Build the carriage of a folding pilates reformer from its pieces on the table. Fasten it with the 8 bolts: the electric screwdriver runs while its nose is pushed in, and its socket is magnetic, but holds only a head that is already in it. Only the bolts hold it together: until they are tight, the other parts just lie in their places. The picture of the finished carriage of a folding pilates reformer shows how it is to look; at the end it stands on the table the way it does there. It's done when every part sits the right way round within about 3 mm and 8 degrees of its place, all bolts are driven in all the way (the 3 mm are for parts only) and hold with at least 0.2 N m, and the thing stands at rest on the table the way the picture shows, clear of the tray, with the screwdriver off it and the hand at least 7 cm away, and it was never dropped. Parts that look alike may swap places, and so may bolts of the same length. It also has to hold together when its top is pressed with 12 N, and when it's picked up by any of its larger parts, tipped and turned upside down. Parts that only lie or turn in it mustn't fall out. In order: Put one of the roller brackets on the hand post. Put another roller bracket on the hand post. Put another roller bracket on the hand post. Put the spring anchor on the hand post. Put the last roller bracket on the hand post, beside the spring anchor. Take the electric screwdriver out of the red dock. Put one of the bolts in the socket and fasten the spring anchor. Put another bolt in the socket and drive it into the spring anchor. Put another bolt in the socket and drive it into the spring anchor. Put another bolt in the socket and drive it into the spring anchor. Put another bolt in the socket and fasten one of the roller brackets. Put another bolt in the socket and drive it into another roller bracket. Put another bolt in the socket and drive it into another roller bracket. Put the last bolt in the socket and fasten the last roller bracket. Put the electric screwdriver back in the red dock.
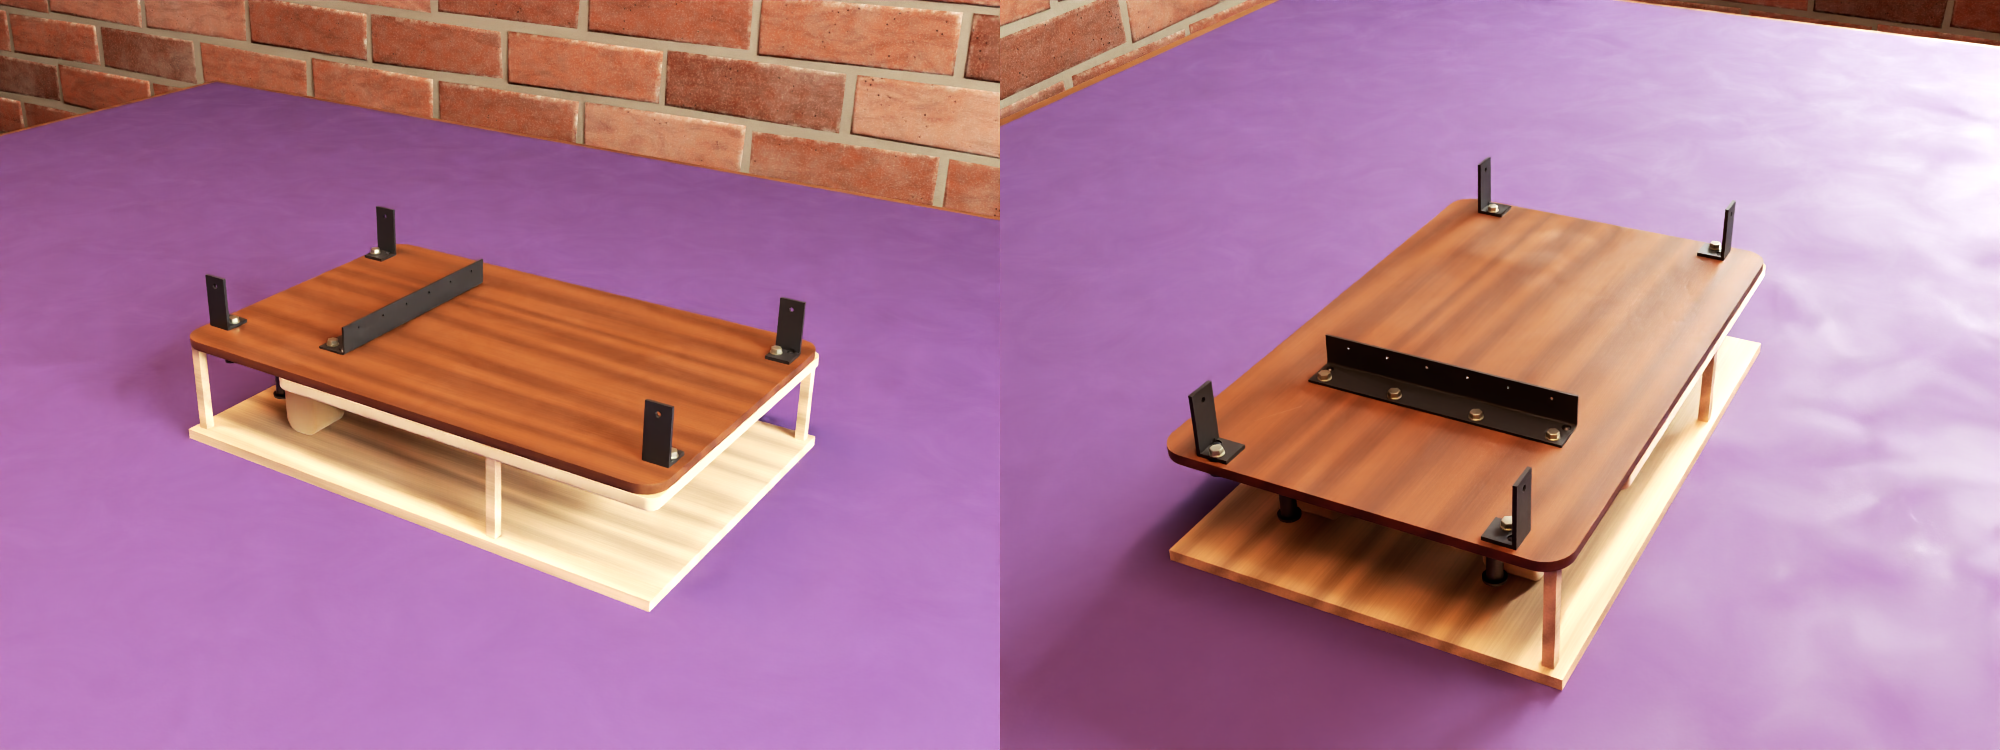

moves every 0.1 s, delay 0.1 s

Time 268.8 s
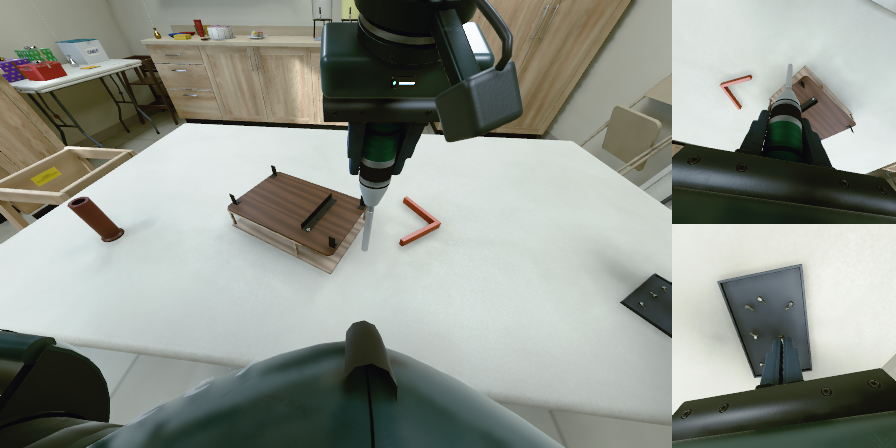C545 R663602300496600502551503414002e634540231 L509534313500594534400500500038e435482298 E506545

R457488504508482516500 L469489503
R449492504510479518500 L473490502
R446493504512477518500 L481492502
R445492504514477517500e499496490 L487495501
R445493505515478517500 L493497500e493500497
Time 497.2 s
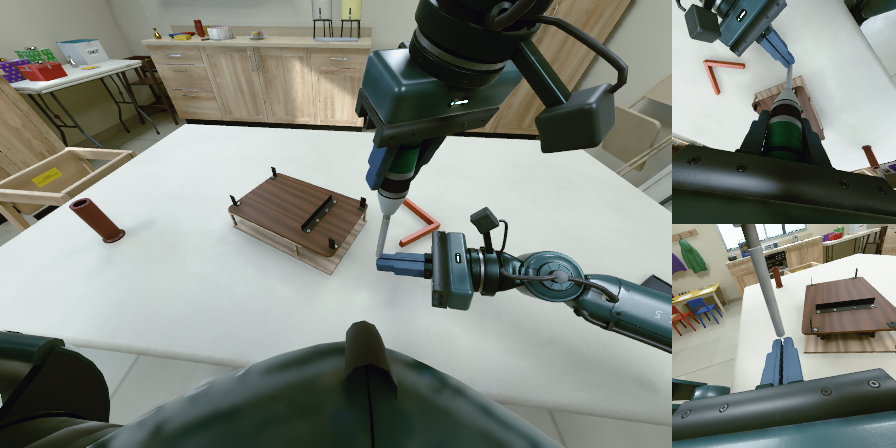C545 R516577309407524527528499596002e629559251 L515538312488594531407500463038e447485301 E506545

R501501501 L500499499500496500500
L500499499500494500500
R502500500 L499499499500494500500
R501500499
R500501498 L500499499
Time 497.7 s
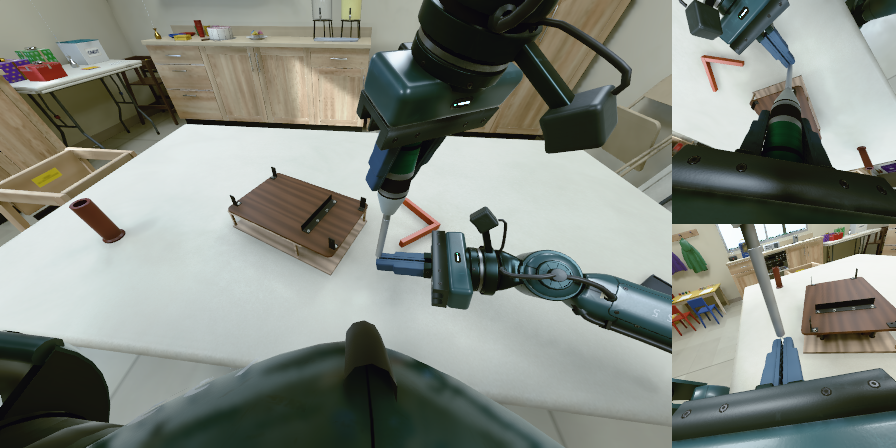C545 R516577310407524527527499596002e628559251 L515538312487594531409501458038e447485300 E506545

R499501498 L500499500500503501500e500498498
R498500499 L501499500500507501500
R498500501 L500498500500506500500
R499500502 L500498500500504500500
R500500502 L501498500500500499500
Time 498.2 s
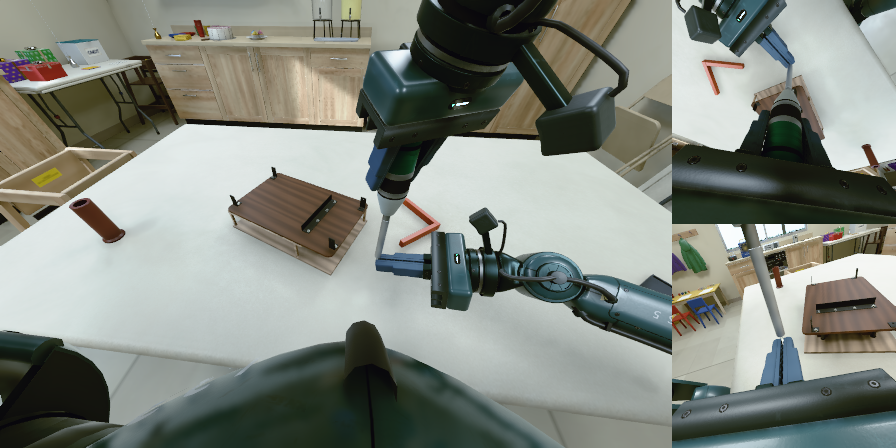C545 R516577309407524527528499596002e629559252 L515538311488594531407500463038e447485300 E506545

R502500502 L500498499500496499500
R502499501 L500498499499496500500
R501499499 L500499499499498500500
hold
hold
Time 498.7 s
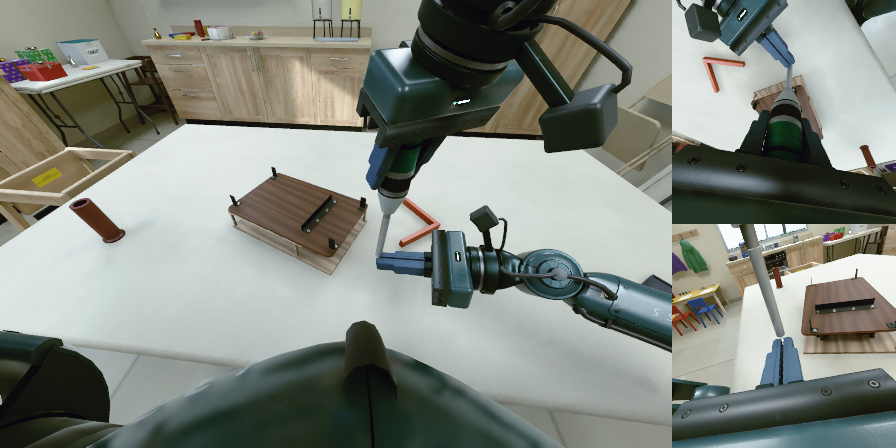C545 R516577310407524527527499596002e629559251 L515538312487594531408501460038e447484300 E506545

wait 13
R500500500 L500499500
R500501500 L499498500
R500504500 L498497500499501499500
R500506500 L496497501499502496500
R499508499 L492497503498504492500
R499507499 L486498505497506488500
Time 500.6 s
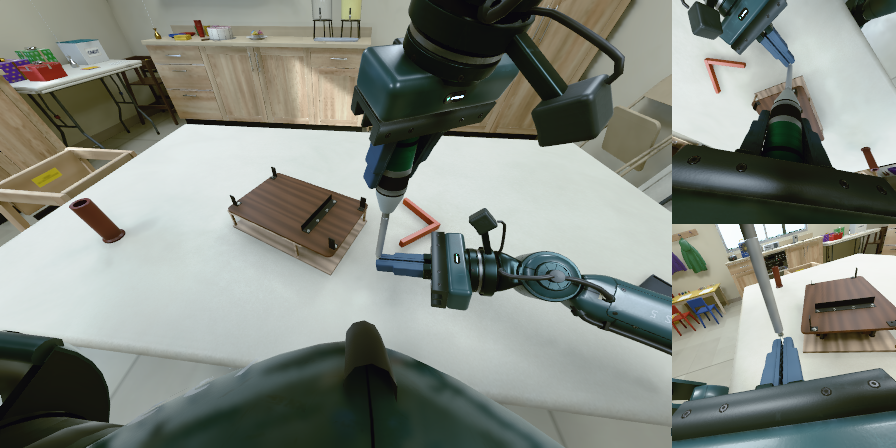C545 R516578310407524527528499596002e628560251 L514537312490595530408503462038e444485301 E506545

R499506500 L480499506497509482500
R499505500 L477500507497511478500
L475499508496511477500e430535500
L475498508497511477500
L478497506499510479500
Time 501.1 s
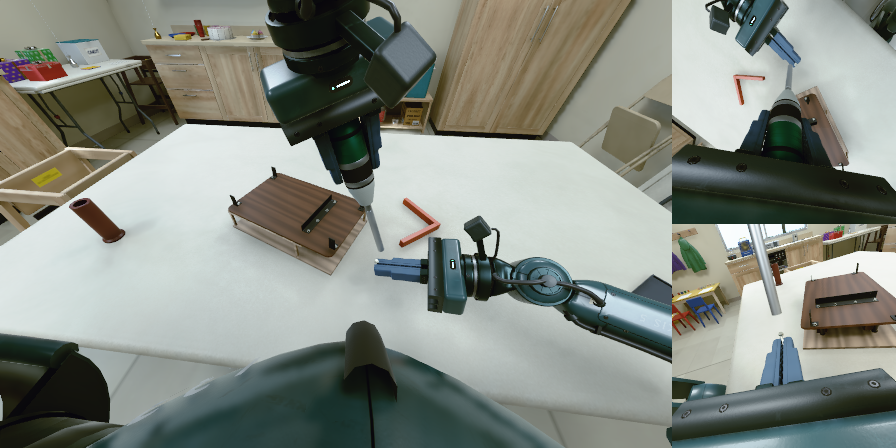C545 R516581309407524527528499596002e628562251 L503537316529593523409534477038e414497304 E506545

L482497504499507484500
L488498503499505489500
L494498502500503493500
hold
L499499500
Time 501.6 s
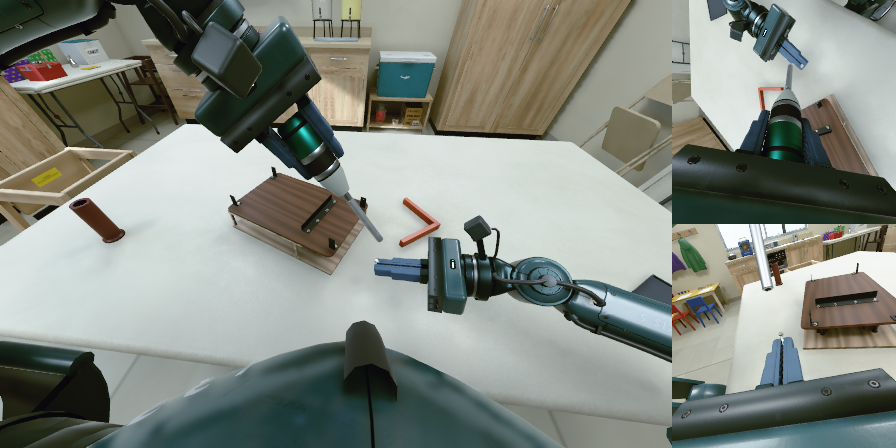C545 R516581309407524527528499596002e628561251 L495536318556581517419558487038e393513299 E506545

hold
hold
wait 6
L501499499
L504499498500499503500
L507499498501497507500
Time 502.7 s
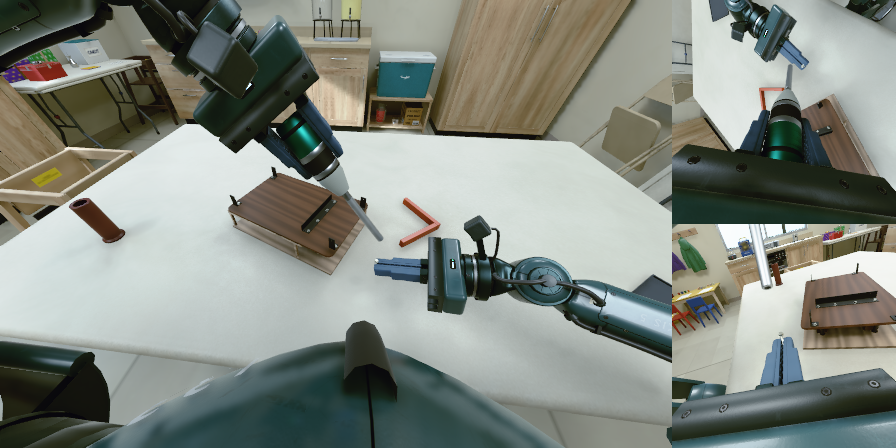C545 R516581309407524527528499596002e628561251 L495536318555582517419558487038e393513299 E506545

L514499497501495512500
L519499495501494516500e543465511
L524499493503492521500
L526498492504490524500
L527498491504490524500
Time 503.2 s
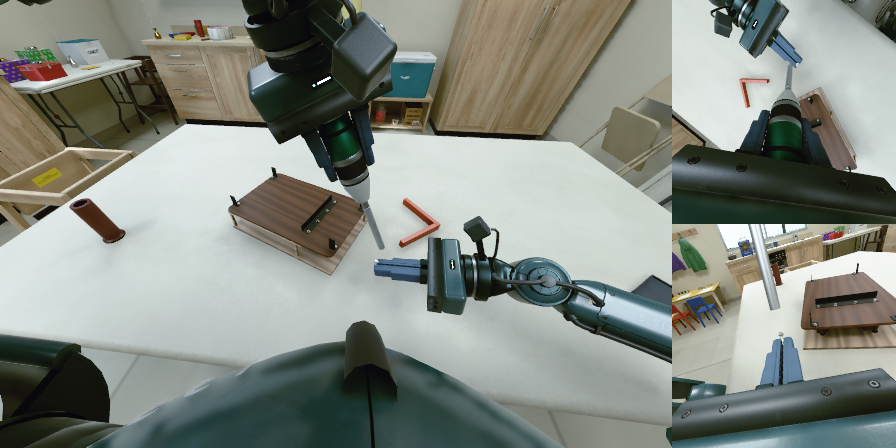C545 R516581309407524527528499596002e628562251 L505536315525594525407531478038e413498304 E506545

L524499491504491521500
L518501493504493516500
L512502496503496512500
L506503498501498506500
L502503499500499502500
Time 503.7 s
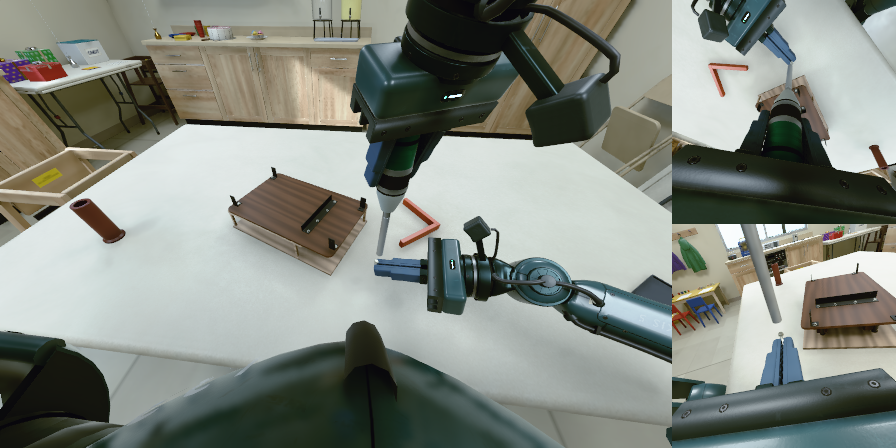C545 R516581309407524527528499596002e628562251 L515537312490594531406501467038e445485301 E506545

hold
hold
hold
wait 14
R501498500500500501500 L500499499500499501500
R502496500
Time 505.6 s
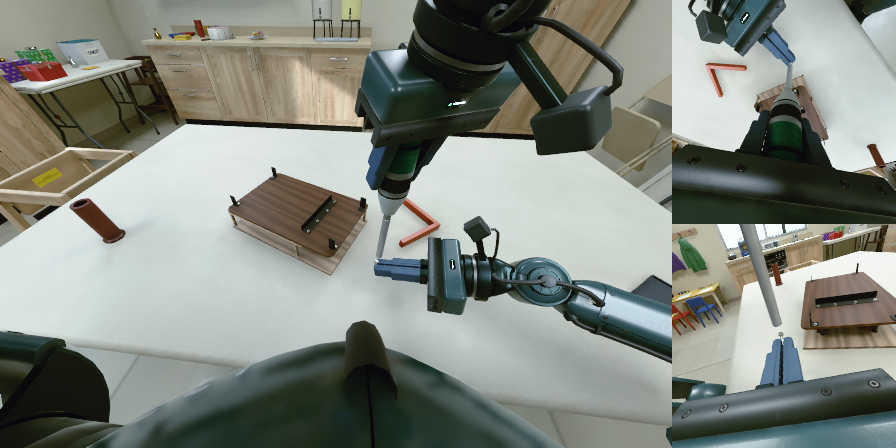C545 R516581309407524527528499596002e628562251 L515538312489594531406501466038e446485301 E506545

R502495499500500501500 L500499500500498500500e501497496
R500494499500500501500 L500499500500497499500
R500494500
R500494500 L500499500500498500500
R500496500 L499499500500496500500
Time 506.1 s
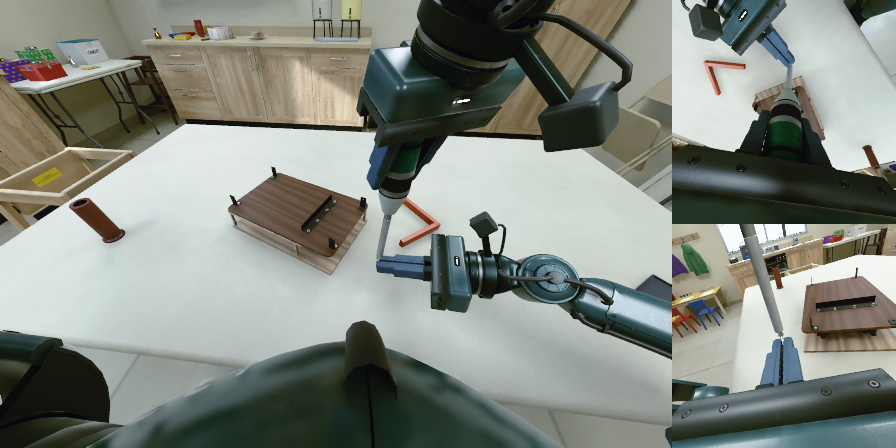C545 R516578309406523527528500596002e628561250 L515537311488594531407501463038e447484300 E506545

L499499500500495500500
hold
L500499499500500501500
R500500499 L500499499500503501500
L500499500500506501500
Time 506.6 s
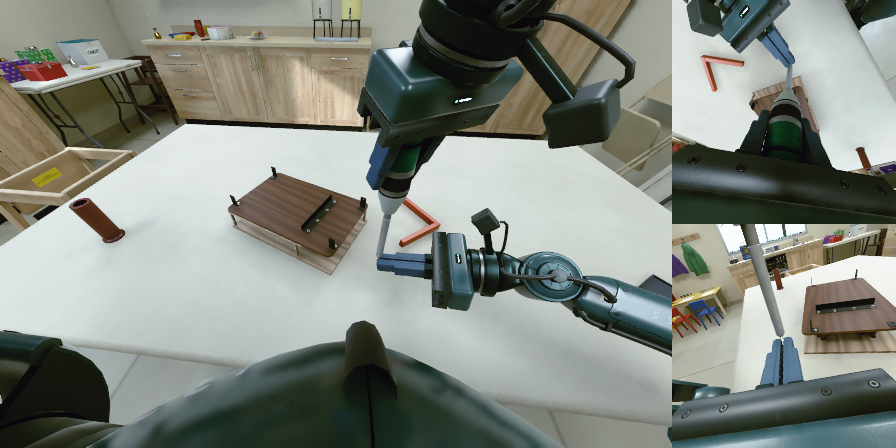C545 R516577309406523527528500596002e628560250 L515537312487594530409501458038e448484300 E506545

R499500500 L500499500500506500500
R499500501 L500499500500504500500
R500500502 L500499500500500500500
R501500502 L500500500500496500500
R501499501 L500500499500494500500
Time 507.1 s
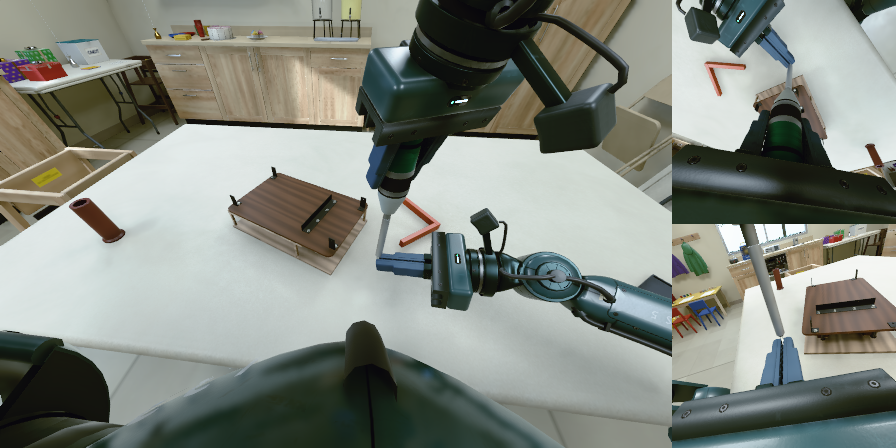C545 R516577310406523527528500596002e628560251 L515537312488594531407500464038e447484300 E506545

R502499499 L499499499499494500500
hold
R500500498 L499499499499500501500
R499500498 L500499499500503501500
R498499499 L501499500500506501500
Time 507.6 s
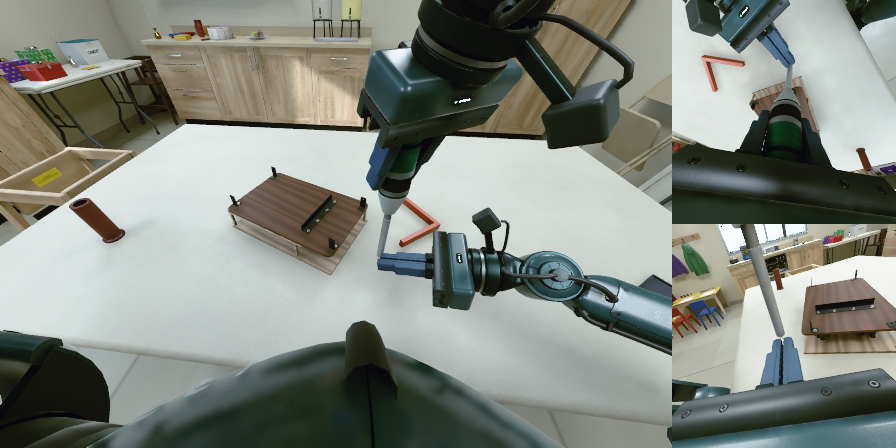C545 R516577309406523527528500596002e629560250 L515538311487595530409501458038e447484300 E506545

R498500501 L500499501500506501500
R499500502 L500499500500504500500
R501500502 L500499500500500500500
R502500502 L500499499500497500500
R501500501 L500499499500496500500
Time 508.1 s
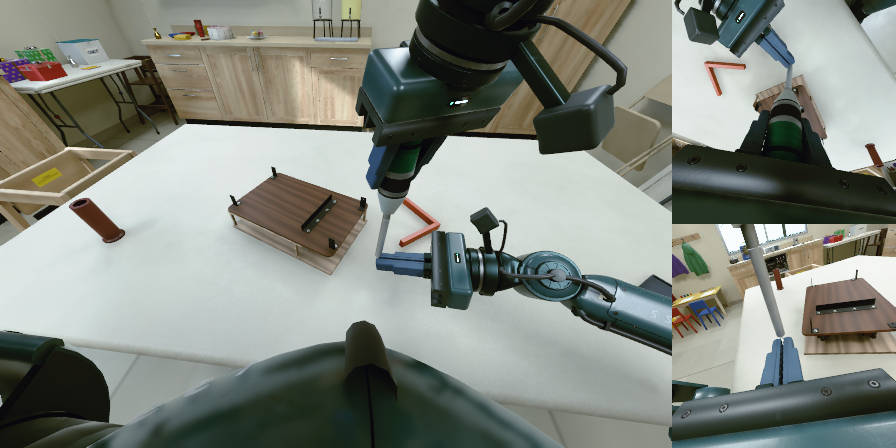C545 R516577310406523527527500596002e628560251 L515538312488594531407500464038e447485301 E506545

R500499499
R500499498
R500499499 L500499500499500500500
hold
hold
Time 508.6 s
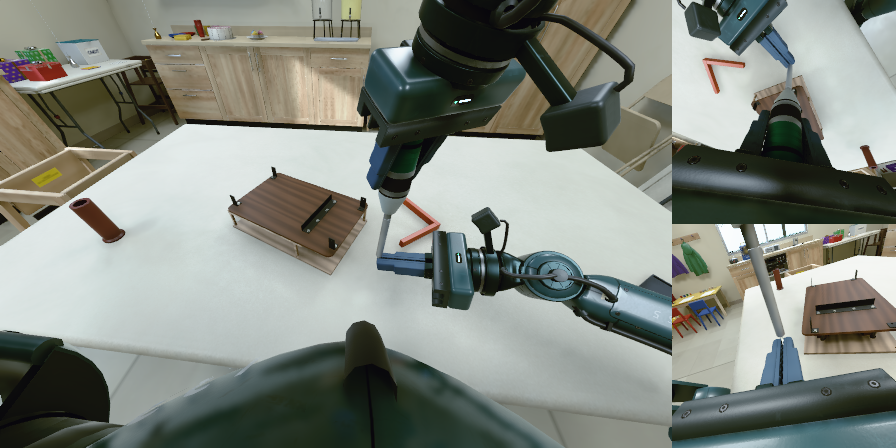C545 R516577309406523527528500596002e628560251 L515537312487594531408500461038e447485300 E506545

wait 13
R500500500500500500514
R500500500500500500508
hold
hold
hold
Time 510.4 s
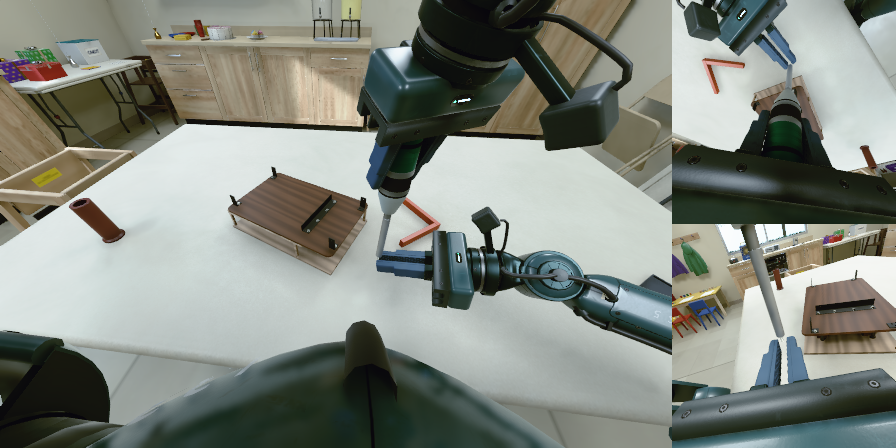C545 R516577309406523527528500596009e628560251 L515537312487594531408500461038e447485300 E506545

R500501500 L500498500
R501502499 L500497500
R505502498 L500496501
R510502497 L500494503
R517499496 L499495510500502500500
R524497494 L499497519500503500500
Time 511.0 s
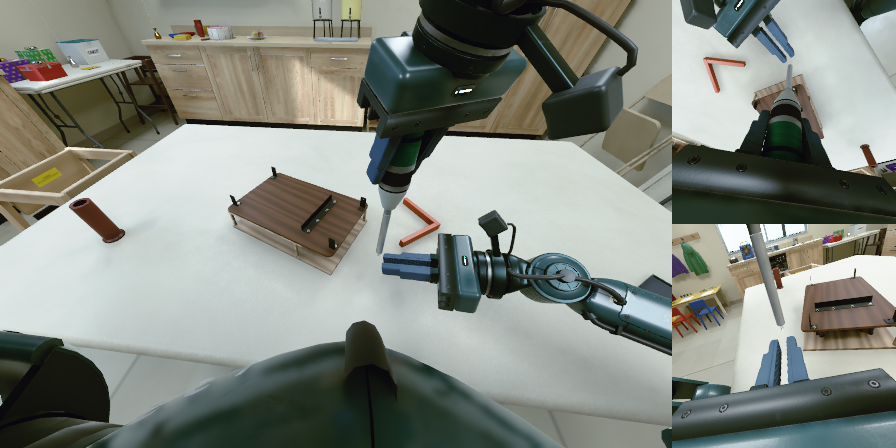C545 R519577309406523527528500596009e629560248 L515536313488594531408500462038e447484300 E506545

R529495491 L498500530500504500500
R532493490 L498502539501505500500e496509508
R532492491 L498504544500506500500
R533492491 L498506547500507500500
R531493492 L498507549500507500500
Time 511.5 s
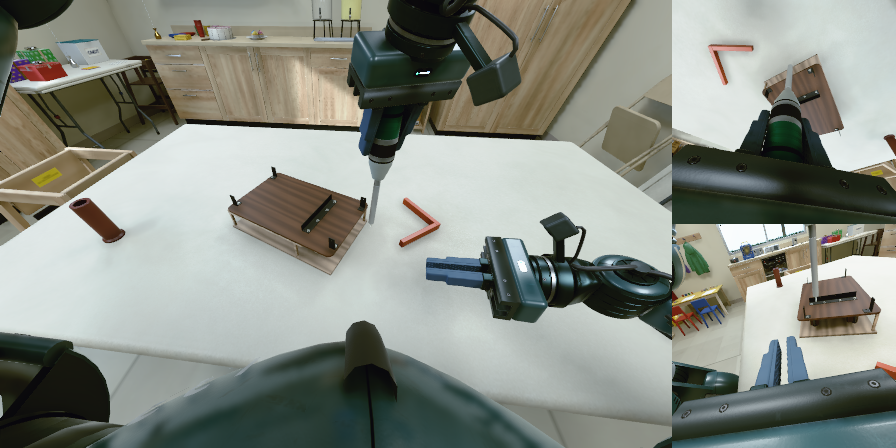C545 R536574304407523527528500596009e633547233 L514537333490594531404500471038e445489305 E506545

R527493492 L497507548501506500500
R519494494 L498507545501506500500
R511496496 L498508541501506500500
R505499498 L499511533501505500500e504510506
R502500499 L500513523
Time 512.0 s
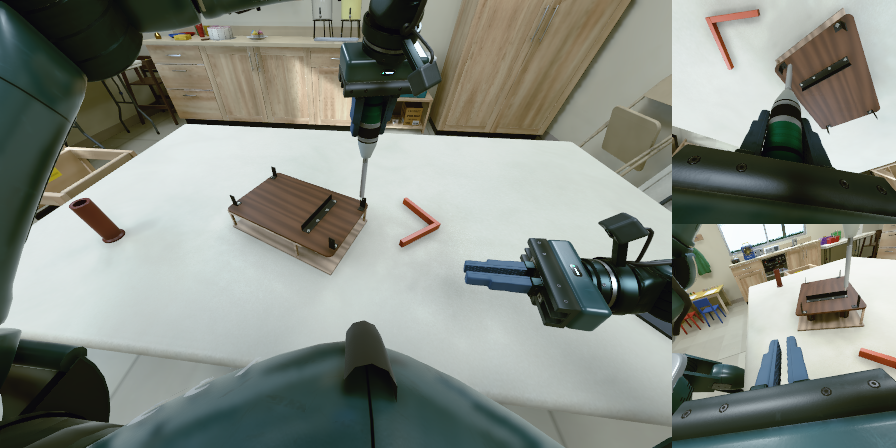C545 R547571301407523527528500596009e633530225 L512542358494594533402500482038e446498311 E506545

L501514513500502500500
L501514505
L501512501
L501507500
L501503499
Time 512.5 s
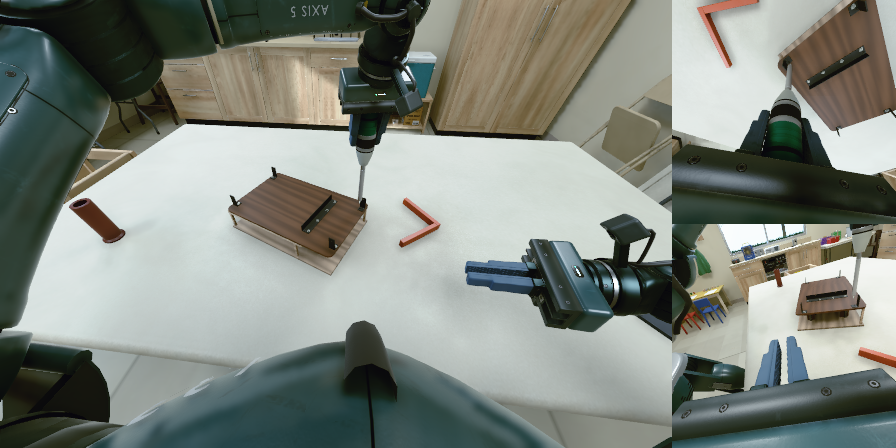C545 R548571300407523527528500596009e633530225 L513550363495594533401500484038e447503313 E506545

hold
hold
L500499500
hold
hold
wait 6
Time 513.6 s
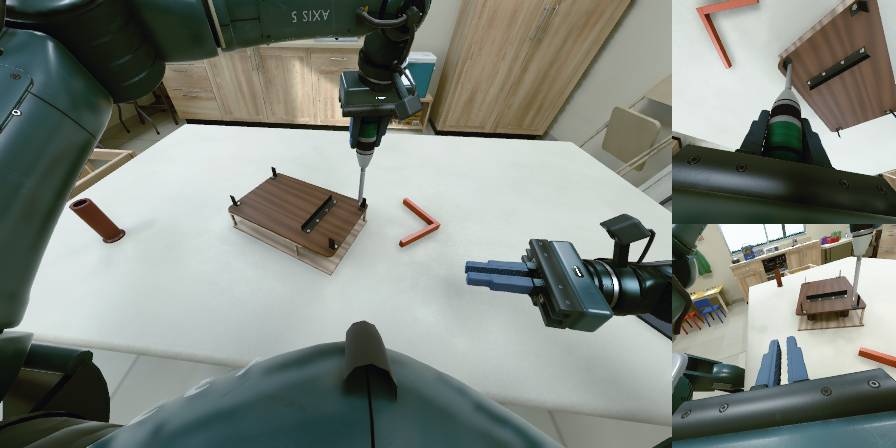C545 R548571300406523527528500596009e633530225 L513551363495594533401500484038e448503313 E506545

hold
hold
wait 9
L500500500
L501501500
L501503501
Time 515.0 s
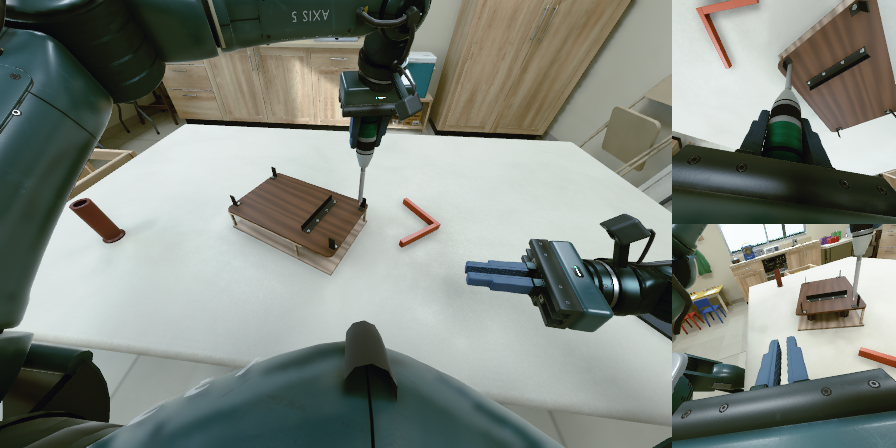C545 R548571300406523527528500596009e633530225 L513551363495594533401500484038e448503313 E506545

L501503501
L500504502
L500504502
L500503502
L501502501
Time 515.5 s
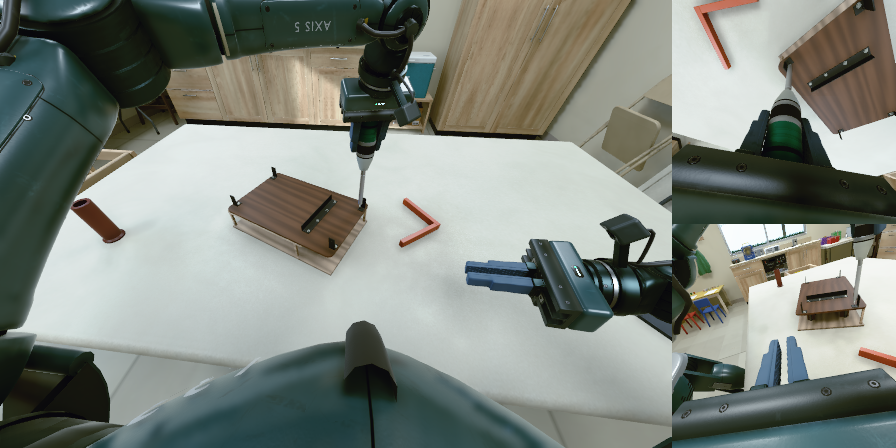C545 R548571300406523527528500596009e633530225 L513553364495594533401500484038e448505314 E506545

L501502500
L500501499
hold
hold
L500500499
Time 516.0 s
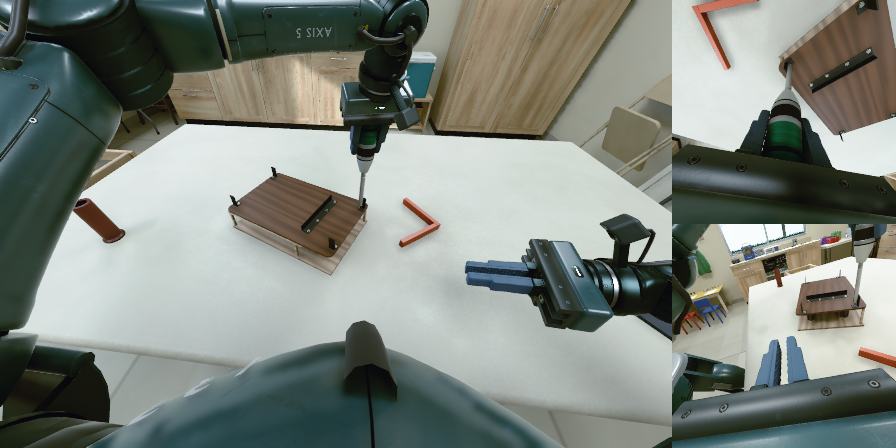C545 R548571300406523527528500596009e633530225 L513555364495594533401500484038e448505314 E506545

hold
hold
L500501500
hold
L500500499
L500500499
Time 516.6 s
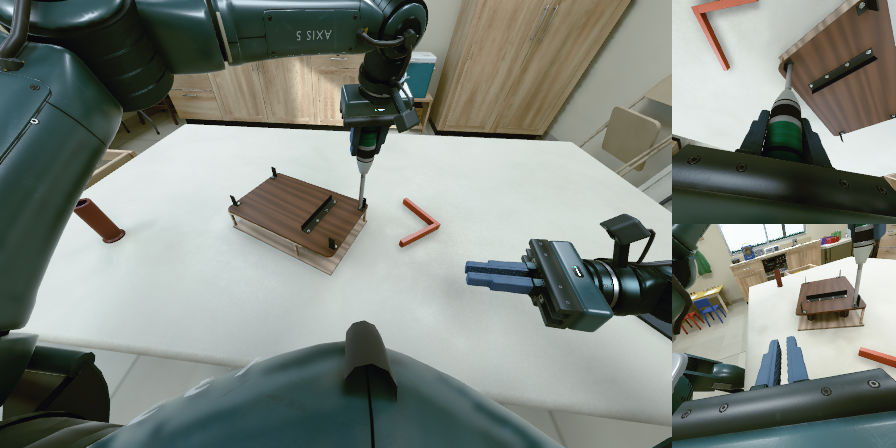C545 R548571300406523527528500596009e633530225 L513555364495594533401500484038e448505314 E506545

hold
hold
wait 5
L500500500
hold
hold
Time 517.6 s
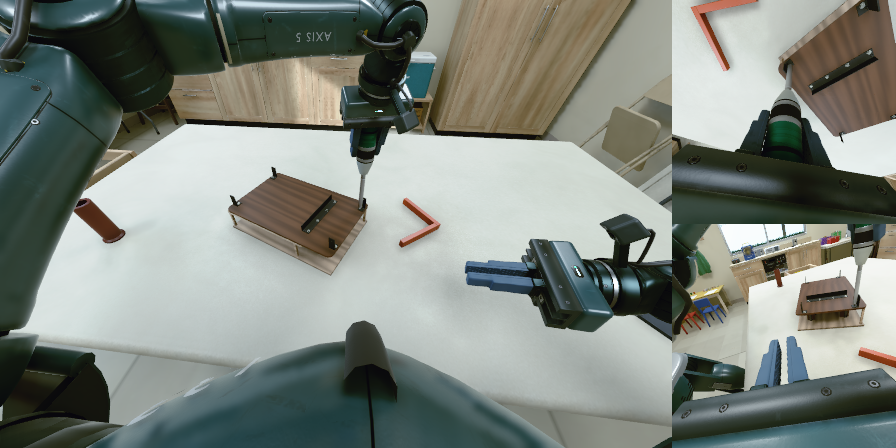C545 R548571300406523527528500596009e633530225 L513556364495594533401500484038e448506315 E506545

L500499499
hold
L500499501
hold
L500500501
hold
